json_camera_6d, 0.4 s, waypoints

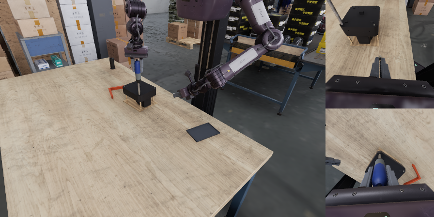R -133 -206 975, -1 83 56, -99 -7 8, 30. L 76 -76 1061, -62 19 76, 70 -31 64, 2. Base. Camera 1394, 1 -83 -55
{"right": {"position": [-0.133, -0.206, 0.975], "rotation": [-0.100, 0.559, -0.823, -0.995, -0.066, 0.076], "gripper": 0.030}, "left": {"position": [0.076, -0.076, 1.061], "rotation": [-0.357, -0.932, -0.061, 0.701, -0.310, 0.642], "gripper": 0.002}, "base": [0.000, 0.000, 0.000]}

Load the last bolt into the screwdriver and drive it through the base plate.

{"right": {"position": [-0.134, -0.201, 0.979], "rotation": [-0.100, 0.555, -0.825, -0.995, -0.062, 0.079], "gripper": 0.000}, "left": {"position": [0.046, -0.110, 1.088], "rotation": [-0.312, -0.909, -0.277, 0.650, -0.417, 0.635], "gripper": 0.005}, "base": [0.000, 0.000, 0.000]}
